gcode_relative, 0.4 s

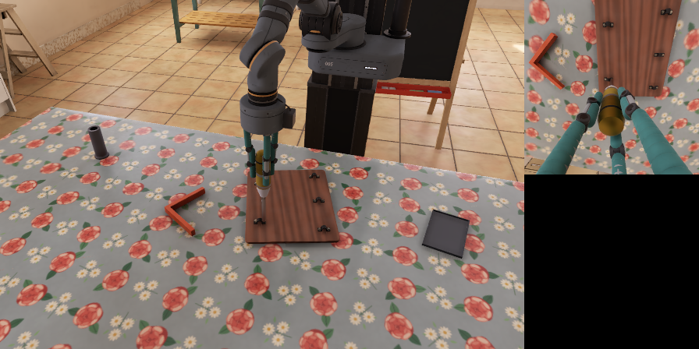R 651 -94 176, 1 0 -100, -87 50 -1, 36. Base. Camera 1398 141 766, -76 -24 -60, -29 96 -1

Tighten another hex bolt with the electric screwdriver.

G91 G1 X-0.4 Y0.2 Z-1.0 A0.0 B0.0 C0.0 S0.0
